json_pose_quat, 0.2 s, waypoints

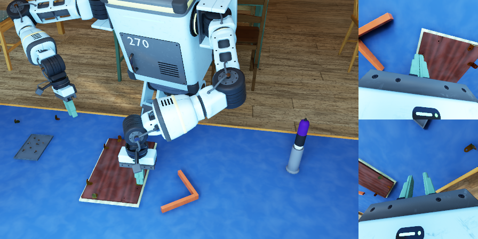R 341 -244 86, 4 25 -97, -42 -88 -24, 26. L 533 180 60, -1 0 -100, 29 -96 0, 0. Base. Camera 1200 628 878, -74 -34 -59, -42 91 0
{"right": {"position": [0.341, -0.244, 0.086], "rotation": [0.128, -0.968, 0.214, 0.009], "gripper": 0.026}, "left": {"position": [0.533, 0.180, 0.060], "rotation": [0.002, -0.989, -0.145, 0.002], "gripper": 0.000}, "base": [0.000, 0.000, 0.000]}

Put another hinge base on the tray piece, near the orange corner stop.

{"right": {"position": [0.332, -0.296, 0.077], "rotation": [0.076, -0.929, 0.363, 0.015]}}
